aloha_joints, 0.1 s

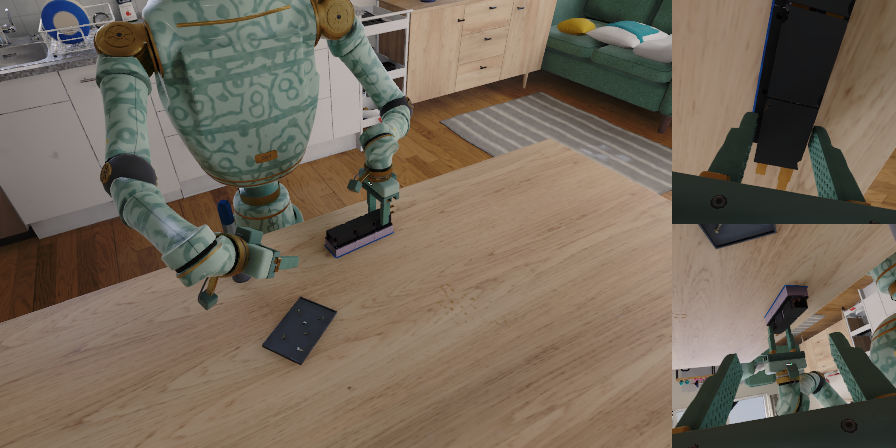R joints 64 16 -39 50 142 -137 -45, 521 -112 965, -43 64 -64, -83 -56 0, 75. L joints 17 34 -34 118 83 -132 7, 347 217 816, 0 1 -100, -100 -8 0, 45. Torso joints 355. Base. Camera 1122 -249 1517, -71 32 -63, 44 90 -5
[0.290, 0.592, -0.598, 2.064, 1.451, -2.309, 0.124, 0.41, 1.115, 0.274, -0.679, 0.867, 2.479, -2.390, -0.789, 0.68, 0.355, 0.000, 0.000, 0.000]

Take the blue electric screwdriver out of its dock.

[0.291, 0.592, -0.598, 2.063, 1.452, -2.309, 0.124, 0.47, 1.115, 0.274, -0.679, 0.867, 2.480, -2.390, -0.789, 0.68, 0.355, 0.000, 0.000, 0.000]
